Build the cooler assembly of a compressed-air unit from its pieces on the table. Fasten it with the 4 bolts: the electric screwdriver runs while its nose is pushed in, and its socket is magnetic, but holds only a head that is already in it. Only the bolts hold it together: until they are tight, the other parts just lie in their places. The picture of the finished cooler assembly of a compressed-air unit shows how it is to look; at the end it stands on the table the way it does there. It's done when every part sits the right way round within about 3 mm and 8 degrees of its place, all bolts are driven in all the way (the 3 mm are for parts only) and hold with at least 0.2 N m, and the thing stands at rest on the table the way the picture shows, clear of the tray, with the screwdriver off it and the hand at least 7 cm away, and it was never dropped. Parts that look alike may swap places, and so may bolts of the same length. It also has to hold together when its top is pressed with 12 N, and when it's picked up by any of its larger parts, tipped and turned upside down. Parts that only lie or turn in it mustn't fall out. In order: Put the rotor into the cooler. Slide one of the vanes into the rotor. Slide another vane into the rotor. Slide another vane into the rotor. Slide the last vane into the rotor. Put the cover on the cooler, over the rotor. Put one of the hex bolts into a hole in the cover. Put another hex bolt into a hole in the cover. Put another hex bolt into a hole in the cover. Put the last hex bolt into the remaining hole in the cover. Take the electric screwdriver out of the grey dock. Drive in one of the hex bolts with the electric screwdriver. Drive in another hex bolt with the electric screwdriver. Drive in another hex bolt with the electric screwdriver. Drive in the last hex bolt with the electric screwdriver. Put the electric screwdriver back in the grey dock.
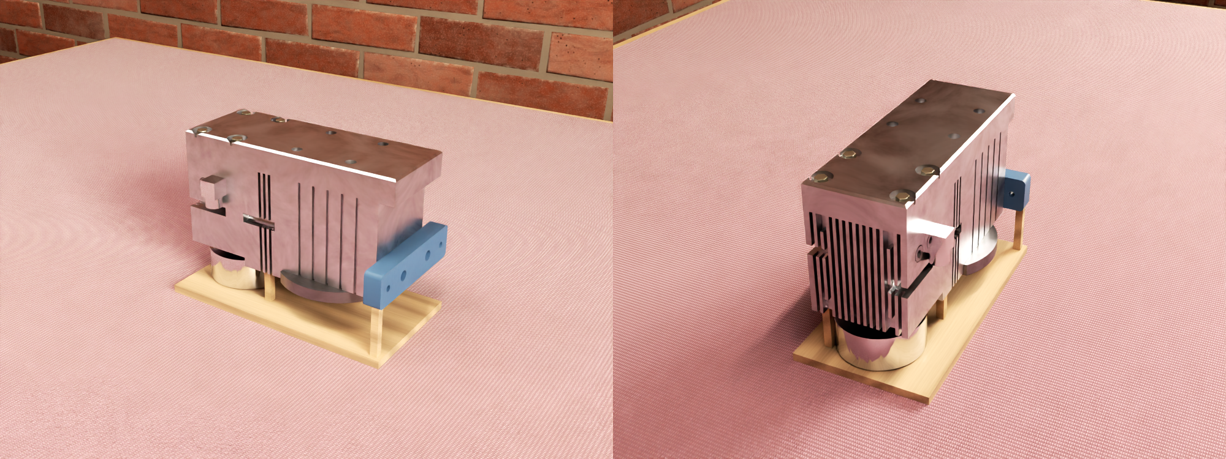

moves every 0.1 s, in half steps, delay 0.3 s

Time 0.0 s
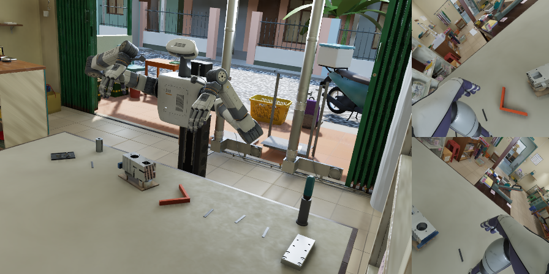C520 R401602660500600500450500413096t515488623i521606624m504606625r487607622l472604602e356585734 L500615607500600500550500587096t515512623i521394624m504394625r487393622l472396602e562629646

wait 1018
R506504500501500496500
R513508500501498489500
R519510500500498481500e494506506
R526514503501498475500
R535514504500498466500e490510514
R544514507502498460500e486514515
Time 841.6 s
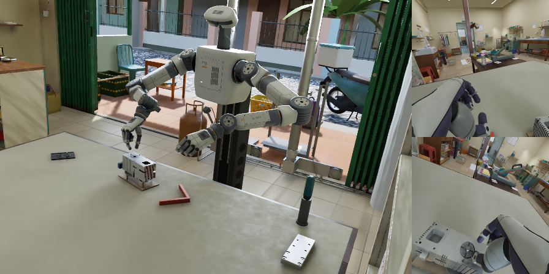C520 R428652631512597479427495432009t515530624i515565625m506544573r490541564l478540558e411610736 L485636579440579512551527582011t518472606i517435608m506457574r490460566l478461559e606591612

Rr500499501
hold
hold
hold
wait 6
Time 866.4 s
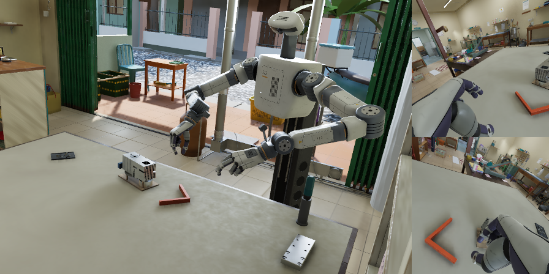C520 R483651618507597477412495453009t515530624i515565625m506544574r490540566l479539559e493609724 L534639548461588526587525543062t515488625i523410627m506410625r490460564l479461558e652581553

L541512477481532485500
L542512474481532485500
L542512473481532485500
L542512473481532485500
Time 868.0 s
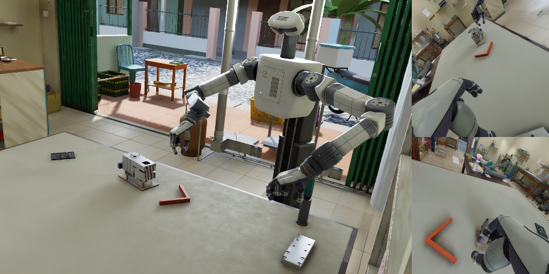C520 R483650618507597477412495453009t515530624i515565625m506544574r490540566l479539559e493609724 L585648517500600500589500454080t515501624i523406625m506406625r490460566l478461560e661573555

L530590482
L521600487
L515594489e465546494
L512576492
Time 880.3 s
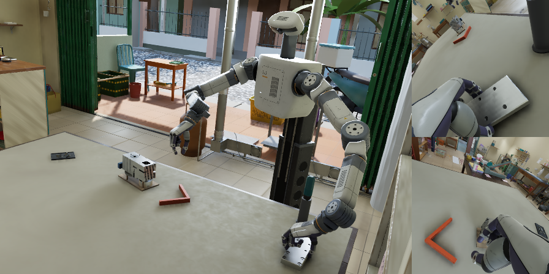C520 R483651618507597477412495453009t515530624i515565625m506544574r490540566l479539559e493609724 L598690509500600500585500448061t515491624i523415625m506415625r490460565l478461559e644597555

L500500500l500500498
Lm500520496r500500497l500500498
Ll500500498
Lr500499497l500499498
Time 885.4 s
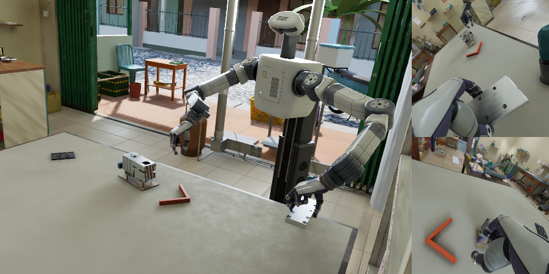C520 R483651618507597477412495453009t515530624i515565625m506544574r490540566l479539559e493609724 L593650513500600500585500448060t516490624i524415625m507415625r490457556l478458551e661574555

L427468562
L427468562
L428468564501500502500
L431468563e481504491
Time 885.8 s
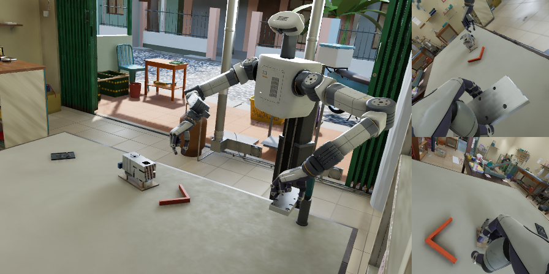C520 R483651618507597477412495453009t515530624i515565625m506544574r490540566l479539559e493609724 L580645525501600500585499448060t516490624i524415625m507415625r490457556l478458551e660573555

L434468564
L439468559
L447474552
L463478536
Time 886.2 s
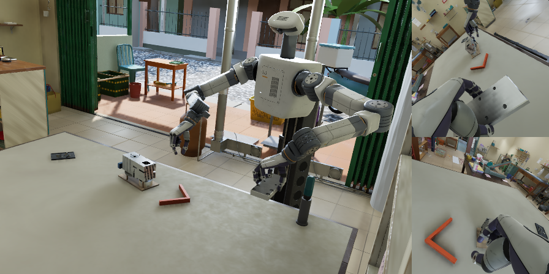C520 R482651618507597477412495453009t515530624i515565625m506544574r490540566l479539559e493609724 L567640536500600500585500448060t516490624i524415625m507415625r490457556l478458551e658575554

L477486526
L491492513
hold
hold
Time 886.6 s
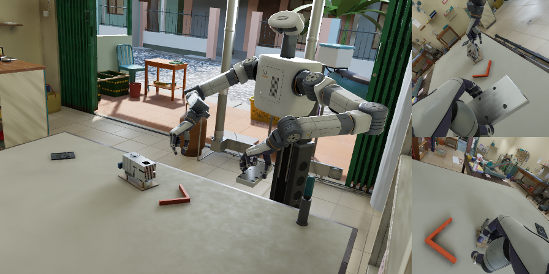C520 R482651618507597477412495453009t515530624i515565625m506544574r490540566l479539559e493609724 L556635547500600500585500448060t516490624i524415625m507415625r490457556l478458551e652577552

hold
hold
hold
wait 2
Lt502460490
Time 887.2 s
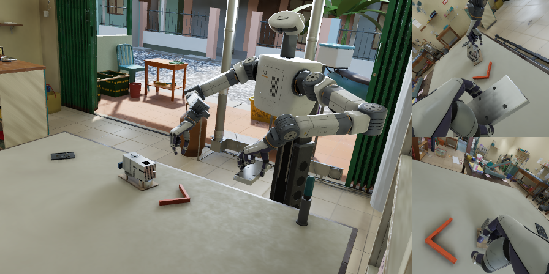C520 R482651618507597477412495453009t515530624i515565625m506544574r490540566l479539559e493609724 L555635548500600500585500448060t516490624i524415625m507415625r490457556l478458551e652578552

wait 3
Lt503460490
hold
B503495500
B507487500
B513478500
B518469499
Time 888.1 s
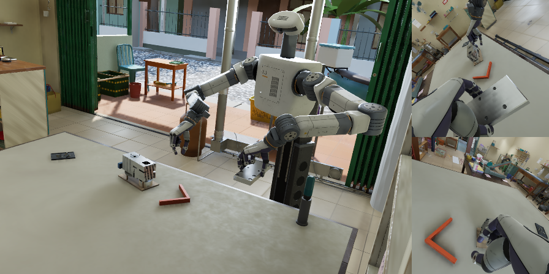C520 R482651618507597477412495453009t515530624i515565625m506544574r490540566l479539559e493609724 L555635548500600500585500448060t515490624i524415625m507415625r490457556l478458551e652578552

B522461499
B526455499
B530449500
Lt504460490 B532444500
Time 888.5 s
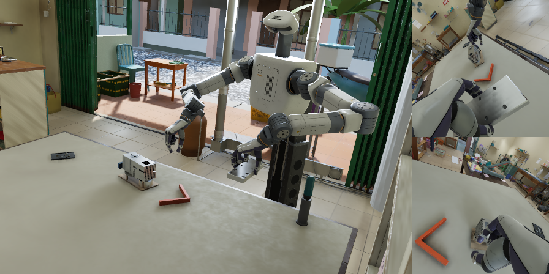C520 R472651624507597477412495453009t515530624i515565625m506544574r490540566l479539559e480609732 L544635554500600500585500448060t515490624i524415625m507415625r490457556l478458551e639578559

B533441499
B534441499
B535440499
B533442499
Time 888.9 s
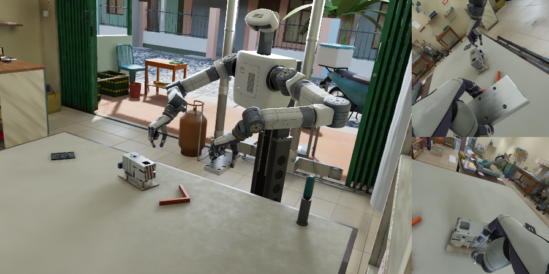C520 R450651636507597477412495453009t515530624i515565625m506544574r490540566l479539559e457609745 L522635567500600500585500447060t515490624i524415625m507415625r490457556l478458551e616578572

B532445499
B530449499
B526455500
B522461500
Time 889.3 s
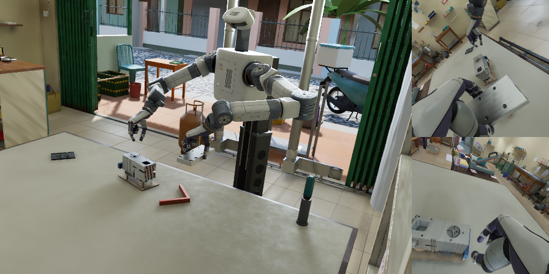C520 R424651651507597477412495454009t515530624i515565625m506544574r490540566l479539559e432609759 L495635582500600500585500447060t516490624i524415625m507415625r490457556l478458551e590578586

B518469500
B513477499
B508487499
hold
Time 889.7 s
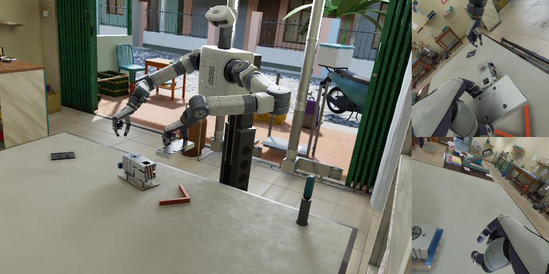C520 R407651661507597477412495454009t515530624i515565625m506544574r490540566l479539559e418609767 L478635591500600500585500447060t516490624i524415625m507415625r490457556l478458551e576578594

Lt503460490
hold
hold
hold
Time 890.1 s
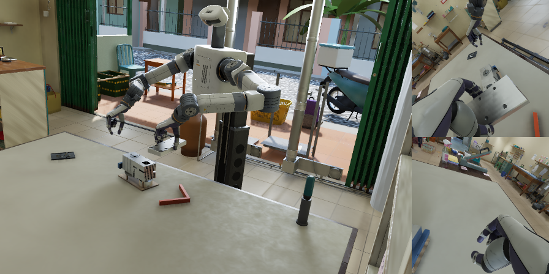C520 R400651665507597477411495454009t515530624i515565625m506544574r490540566l479539559e412609771 L471635595500600500585500447060t516490624i524415625m507415625r490457556l478458551e569578598

hold
hold
hold
hold
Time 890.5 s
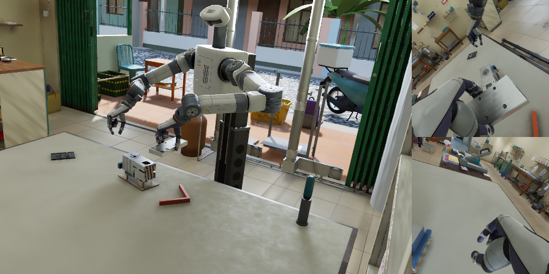C520 R401651665507597477411495454009t515530624i515565625m506544574r490540566l479539559e412609771 L472635595500600500585500447060t516490624i524415625m507415625r490457556l478458551e569578598

hold
hold
hold
hold
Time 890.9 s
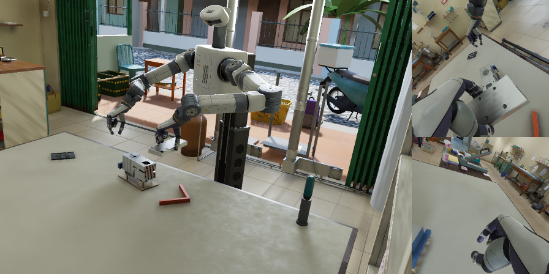C520 R401651665507597477411495454009t515530624i515565625m506544574r490540566l479539559e412609771 L472635595500600500585500447060t516490624i524415625m507415625r490457556l478458551e569578598

hold
hold
hold
R500500500
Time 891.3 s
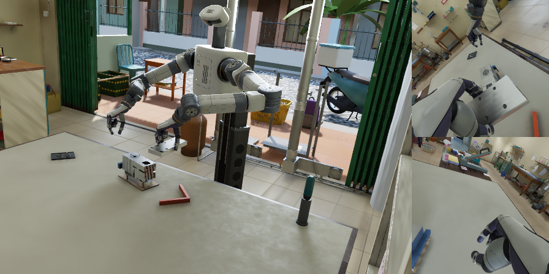C520 R400651665507597477411495454009t515530624i515565625m506544574r490540566l479539559e412609771 L472635595500600500585500447060t516490624i524415625m507415625r490457556l478458551e569578598

L500496500
hold
hold
hold
hold
Lt502460490
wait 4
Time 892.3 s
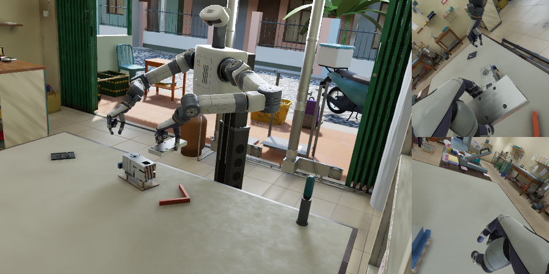C520 R400651665507597477411495454009t515530624i515565625m506544574r490540566l479539559e412609771 L472635595500600500585500447060t515490624i524415625m507415625r490457556l478458551e569578598

Lt503460490
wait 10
Lt504460490
hold
hold
hold
hold
hold
hold
hold
Lt503460490
hold
hold
hold
R501498502
R499496511500496500500 L502500499500496500500
R499492523502492501500 L504504499500490500500
R498488542505486503500 L503512497500482500500
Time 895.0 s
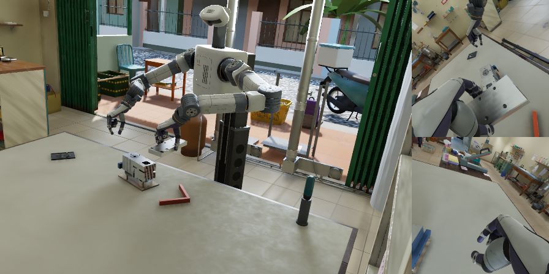C520 R400651665507597477411495454009t515530624i515565625m506544574r490540566l479539559e412609771 L472635595500600500585500447060t516490624i524415625m507415625r490457556l478458551e569578598

R499484559506482505500 L505516494500476500500
R498478576508476506500 L506520492500470500500
R499474586508472506500 L510522491500466500500
R500472590508470506500e495452594 L510528491500462500500t502460490
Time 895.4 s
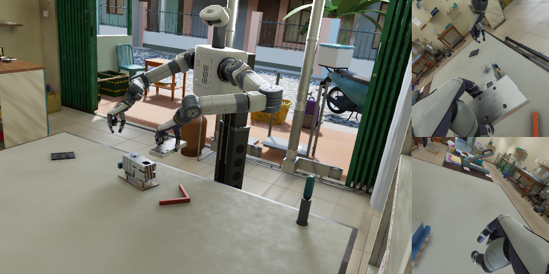C520 R400649669507598479414495449009t515530624i515565625m506544574r490540566l479539559e411608776 L472637594500600500588500453060t516490624i524415625m507415625r490457556l478458551e570577598

R500476590510470505500 L510528491498462501500
R500476588510470505500 L508528491498462501500
R500476588510470505500 L508526491500462500500
R499476586510470505500 L501524496500462500500
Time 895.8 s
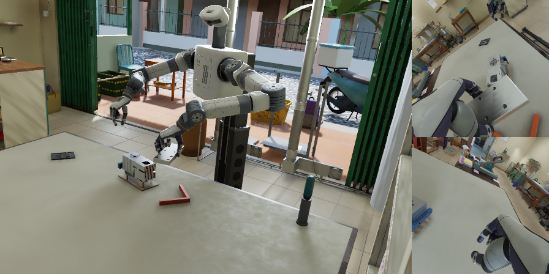C520 R400644688505599486427494432009t515530624i515565625m506544574r490540566l479539559e410598798 L474643592500600500598500478060t516490624i524415625m507415625r490457556l478458551e575575599

R497478587510470505500 L492522507500464500500
R497480578508472506500 L475514522500466500500
R498480568507476504500 L461510537499464498500
R498486549505484503500 L444504549500464500500t503460490
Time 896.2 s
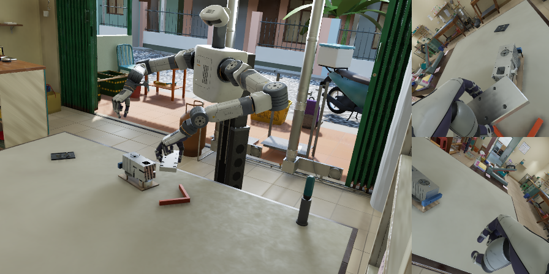C520 R400640704503600494442497419009t515530624i515565625m506544574r490540566l479539559e412591811 L475649590501600500600499502060t515490624i524415625m507415625r490457556l478458551e576575600

R499492532502490501500 L433498554498464501500
R501496516 L429494555498464501500
R500498506502498499500 L430494557500464500500
L428496560500466500500t504460490e408558501
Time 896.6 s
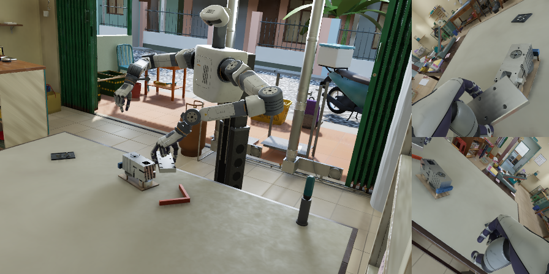C520 R399636718500600499456499410009t515530624i515565625m506544574r490540566l479539559e418584823 L468652597501600500596499527060t515490624i524415625m507415625r490457556l478458551e570581599

L430496559500466500500
L430496559500466500500
L436498557500468500500
L444504549500474500500
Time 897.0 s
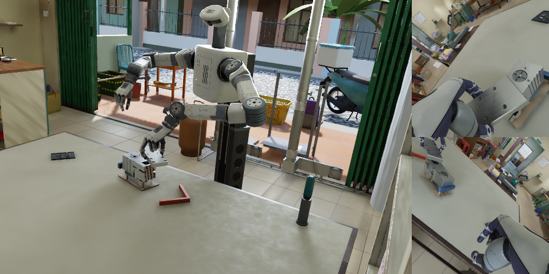C520 R399635720500600500458500409009t515530624i515565625m506544574r490540566l479539559e418582825 L451652610501600500585499552060t515490624i524415625m507415625r490457556l478458551e549596598

L457512536499480498500
L474518523499488498500
L489518512
L499516502e496504501
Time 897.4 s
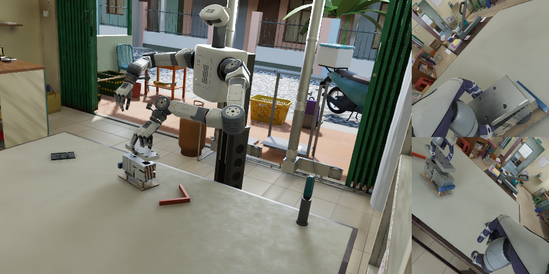C520 R399636720500600500458500409009t515530624i515565625m506544574r490540566l479539559e418582825 L440653619501600501573499568060t516490624i524415625m507415625r490457556l478458551e535605602

L501510502501500502500
hold
hold
Lt502460490
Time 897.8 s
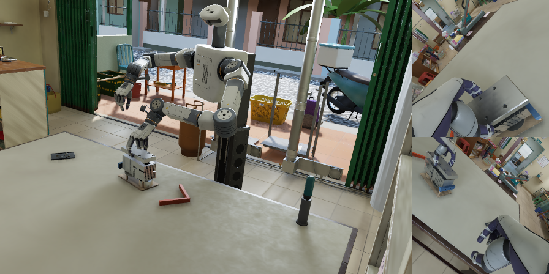C520 R399636720500600500458500409009t515530624i515565625m506544574r490540566l479539559e418583825 L436657622501600500569499572060t516490624i524415625m507415625r490457556l478458551e529608604

hold
hold
hold
hold
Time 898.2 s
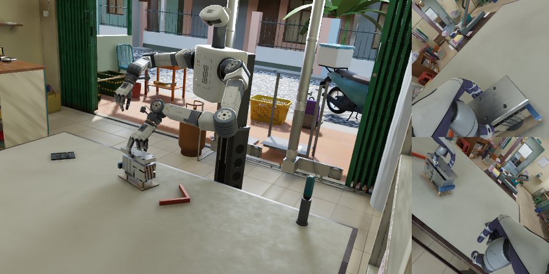C520 R399635720500600500458500409009t515530624i515565625m506544574r490540566l479539559e418583825 L436658623501600501569499572060t516490624i524415625m507415625r490457556l478458551e529609604

hold
hold
hold
hold
hold
hold
hold
hold
hold
hold
hold
hold
hold
hold
hold
hold
hold
hold
hold
hold
hold
hold
hold
hold
hold
hold
hold
hold
hold
hold
hold
hold
hold
hold
Lt503460490
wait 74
L502498499
L502500499
L502502499
hold
L501502502
L501502502
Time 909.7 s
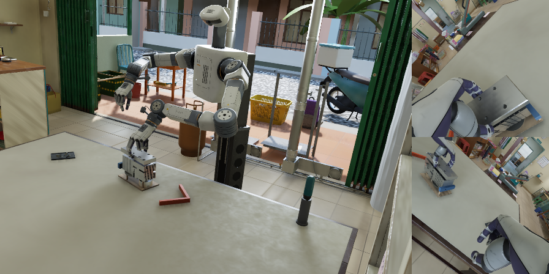C520 R399635720500600500458500409009t515530624i515565625m506544574r490540566l479539559e418583825 L436658622501600501569499572060t516490624i524415625m507415625r490457556l478458551e530609605

L501502502
L500502500
L501504502
L501504502m499519496
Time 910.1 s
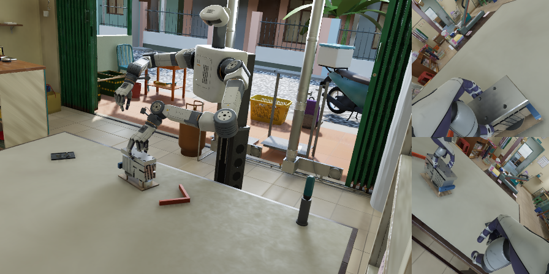C520 R399635720500600500458500409009t515530624i515565625m506544574r490540566l479539559e418583825 L436660622501600501569499572060t516490624i524415625m507415625r490457556l478458551e530609605

L500502500
L500502500
Lt504460489
Lt504458488i498523497m499521496
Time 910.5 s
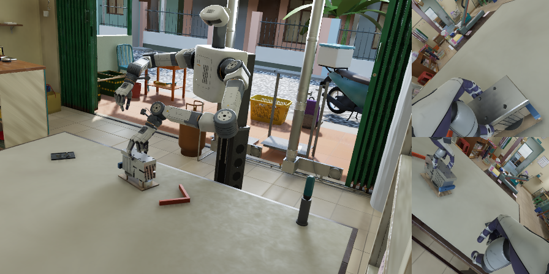C520 R399635720500600500458500409009t515530624i515565625m506544574r490540566l479539559e418583825 L436661623501600501569499572060t516490624i524415625m506415625r490457556l478458551e530610605

hold
hold
Lm500521495
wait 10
Lt503458487
hold
hold
hold
hold
hold
hold
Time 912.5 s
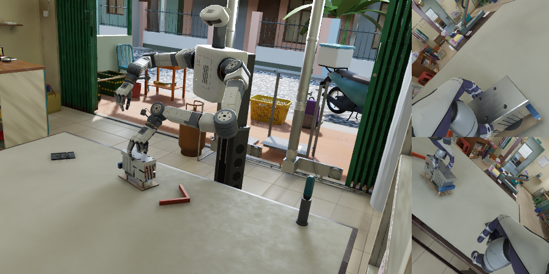C520 R399635720500600500458500409009t515530624i515565625m506544575r490540566l479539559e418583825 L436661623501600500569499572056t515488624i524417626m506417626r490456556l478458551e530610605

hold
hold
hold
Lt503458488
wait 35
Lt502458488
hold
hold
hold
hold
hold
hold
hold
hold
L502502499t502464491i498520497m499518496
Lt500484498i499508500m500508499
Lt500501500i500499500m500499500
Lt500503500i500497500m500497500
Lt500504500i500496500m500496500
L500502500t500514499i500487500m500488500r500502504l500501503
Lt500513500i500489500r500503506l500501504
Lt500508500i500495500m500494500r500503507l500501504
Lt500501500m500500499r500501505l500501505
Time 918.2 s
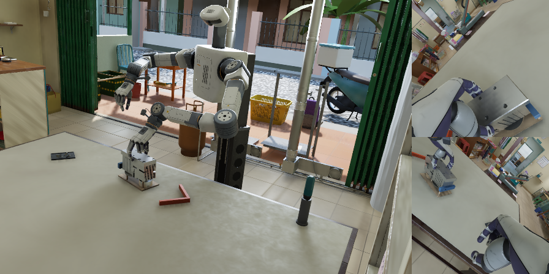C520 R399635720500600500458500409009t515530624i515565625m506544575r490540566l479539559e418583825 L437661622501600501569499572070t515495624i524410626m506410626r490457557l478459552e530610605

Lt500498500r500500504
Ll500501503
Lr500500502
hold
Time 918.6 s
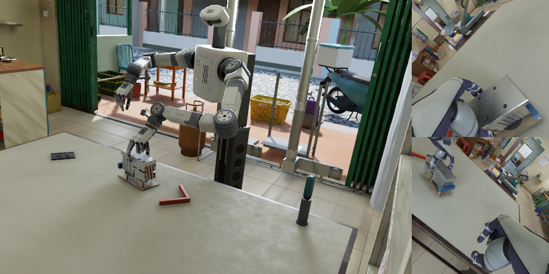C520 R399635720500600500458500409009t515530624i515565625m506544575r490540566l479539559e418583825 L436662623501600501569499572083t515503624i524404626m506405625r490460564l478460557e530610605

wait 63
L500490500
L500476500
L500456500
L500442500
L501452502e493478490
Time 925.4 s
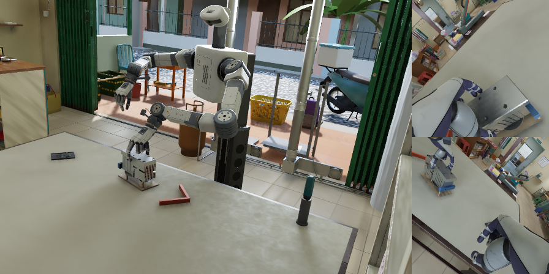C520 R399635720500600500458500409009t515530624i515565625m506544575r490540566l479539559e418583825 L436661623501600501569499572082t515502624i524404626m506405625r490460566l478461559e530610605

L500476500
hold
hold
L500500500
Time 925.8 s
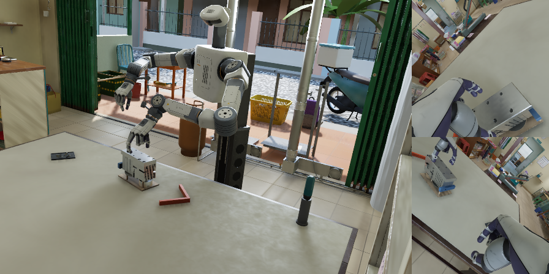C520 R399635720500600500458500409009t515530624i515565625m506544575r490540566l479539559e418583825 L436651623501600501569499572082t515502624i524404626m506405625r490460566l478461559e529606603

hold
hold
hold
hold
hold
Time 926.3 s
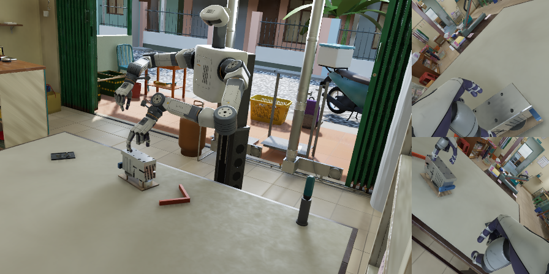C520 R399635720500600500458500409009t515530624i515565625m506544575r490540566l479539559e418583825 L436650623501600501569499572082t515502624i524404626m506405625r490460566l478461559e529606603

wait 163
L500496500
L500480500
L500466500
L500472500
hold
hold
hold
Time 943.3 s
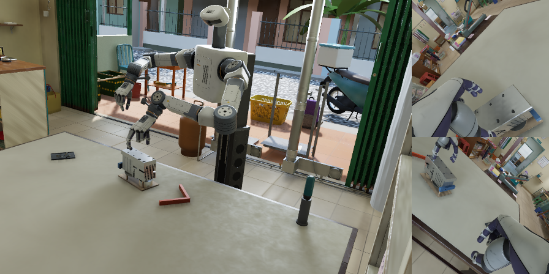C520 R399635720500600500458500409009t515530624i515565625m506544575r490540566l479539559e418583825 L436646623501600501569499572082t515502624i524404626m506405625r490460566l478461559e528604602

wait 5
L501500502 B500499502
B503495510
R501500502 B507488523
B511479538
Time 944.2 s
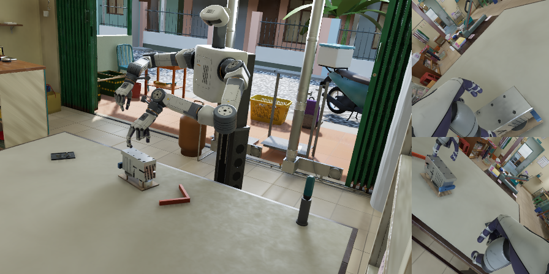C520 R399635720500600500458500409009t515530624i515565625m506544575r490540566l479539559e418583825 L436645623501600501569499572082t515502624i524404626m506405625r490460566l478461559e528604602

B515471552
B518465562
B518460568
B517456574
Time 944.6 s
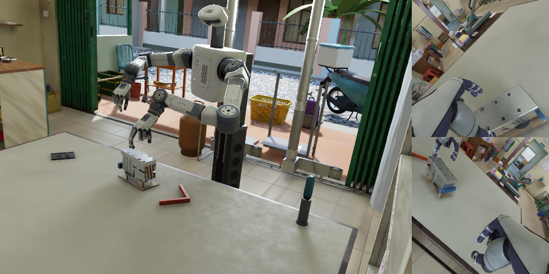C520 R397635715500600500464500407009t515530624i515565625m506544575r490540566l479539559e409582821 L440645620501600501565499576082t515502624i524404626m506405625r490460566l478461559e532604605

B515455575
B512457572
B509460566
B506465558
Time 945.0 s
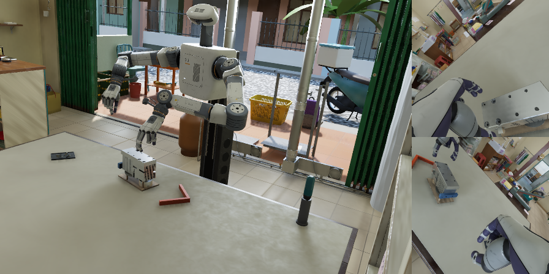C520 R387635697500600500486500401009t515530624i515565625m506544575r490540566l479539559e372583800 L450645614501600501546499589082t515502624i524404626m506405625r490460566l478461559e545604623

B503472546
B501480533
B500490517
hold
